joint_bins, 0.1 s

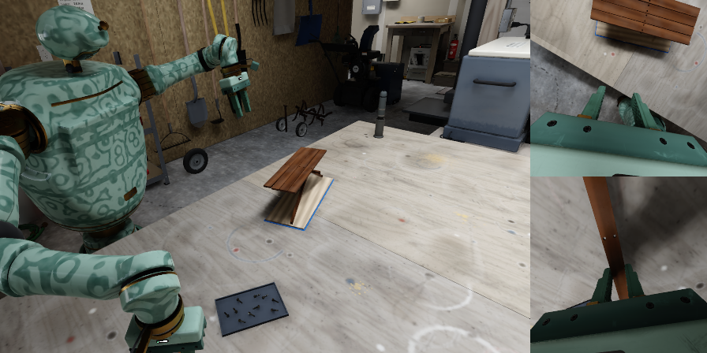R joints 74 47 -59 60 104 -107 -68, 596 -436 64, 2 2 -100, -94 -34 -3, 23. L joints 118 69 -88 122 132 -112 80, 456 301 281, 23 -4 -97, -17 -98 0, 46. Torso joints 257. Base. Camera 860 -683 601, -29 83 -48, 95 29 -6

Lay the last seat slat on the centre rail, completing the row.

128 130 127 145 133 127 149 30 128 128 128 128 128 128 128 106 128 128 128 128
